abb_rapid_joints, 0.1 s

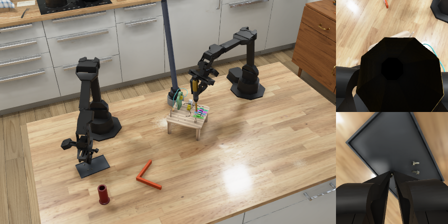R joints -27 0 134 -1 46 89, 302 -595 15, -1 0 -100, 90 -43 -1, 6. L joints 67 12 76 2 67 -4, 256 2 236, 15 -40 -90, -94 -34 0, 28. Camera 1589 -671 1310, -73 28 -63, 37 93 -1
T_ROB_R: MoveAbsJ [-26.9,-0.1,134.4,-0.5,46.1,88.9], vmax, fine, tool0;
T_ROB_R: g_MoveTo 6.0;
T_ROB_L: MoveAbsJ [66.7,12.1,75.7,1.5,67.1,-3.9], vmax, fine, tool0;
T_ROB_L: g_MoveTo 27.8;

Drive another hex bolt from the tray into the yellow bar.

T_ROB_R: MoveAbsJ [-25.9,0.2,133.8,-0.4,46.4,89.4], vmax, fine, tool0;
T_ROB_R: g_MoveTo 1.0;
T_ROB_L: MoveAbsJ [66.7,12.1,75.9,1.5,66.9,-3.9], vmax, fine, tool0;
T_ROB_L: g_MoveTo 22.6;
